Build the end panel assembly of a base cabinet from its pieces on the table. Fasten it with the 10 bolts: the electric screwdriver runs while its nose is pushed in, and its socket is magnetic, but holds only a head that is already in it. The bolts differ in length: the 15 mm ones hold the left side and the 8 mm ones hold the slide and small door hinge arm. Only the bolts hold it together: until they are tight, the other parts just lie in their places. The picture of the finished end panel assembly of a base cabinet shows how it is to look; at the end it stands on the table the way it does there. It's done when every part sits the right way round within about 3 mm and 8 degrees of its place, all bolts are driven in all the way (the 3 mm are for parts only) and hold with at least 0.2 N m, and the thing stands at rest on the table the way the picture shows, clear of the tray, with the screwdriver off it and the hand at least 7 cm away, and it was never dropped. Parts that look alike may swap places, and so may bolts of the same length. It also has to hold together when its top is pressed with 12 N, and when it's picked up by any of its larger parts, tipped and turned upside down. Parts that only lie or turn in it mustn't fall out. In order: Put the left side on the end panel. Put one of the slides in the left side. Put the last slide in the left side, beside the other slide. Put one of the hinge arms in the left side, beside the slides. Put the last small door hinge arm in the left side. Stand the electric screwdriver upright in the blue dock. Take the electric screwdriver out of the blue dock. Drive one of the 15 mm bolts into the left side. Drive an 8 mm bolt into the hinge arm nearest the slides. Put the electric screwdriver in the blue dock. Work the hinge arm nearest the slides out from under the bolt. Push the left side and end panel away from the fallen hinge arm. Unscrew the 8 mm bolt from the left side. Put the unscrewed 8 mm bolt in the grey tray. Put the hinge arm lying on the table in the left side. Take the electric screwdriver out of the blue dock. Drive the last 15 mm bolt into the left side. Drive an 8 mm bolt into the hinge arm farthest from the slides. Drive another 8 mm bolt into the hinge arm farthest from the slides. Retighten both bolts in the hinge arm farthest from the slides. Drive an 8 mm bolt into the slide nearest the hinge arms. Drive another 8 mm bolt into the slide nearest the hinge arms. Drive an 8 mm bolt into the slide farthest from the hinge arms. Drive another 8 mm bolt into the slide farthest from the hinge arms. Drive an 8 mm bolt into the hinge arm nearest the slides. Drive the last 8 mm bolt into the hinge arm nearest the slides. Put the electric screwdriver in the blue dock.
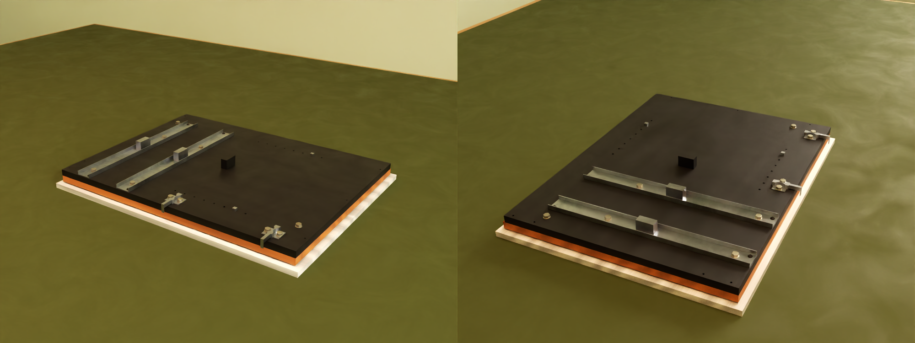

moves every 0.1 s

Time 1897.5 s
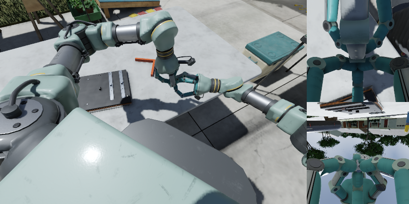C559 R521614343402510518479447418006t500490633i510506633m490505633e604583271 L517614345519598495529489405000t500508633i508495632m495497631e437568350 E530559

Rt500505500i496497500m504498500
Rt500505500i500499500m501500500
Rt500501499i498499498m502499498
Rt500502497i495498496m505497496
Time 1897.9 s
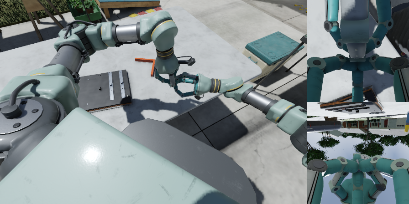C559 R522614343402510518479447418003t500492633i509505633m491505633e604583271 L517614345519598495529489405000t500508633i508495632m495497631e437568350 E530559

Rt500503496i492496494m508495494
Ri493497495m507496495
Ri494497496
hold
hold
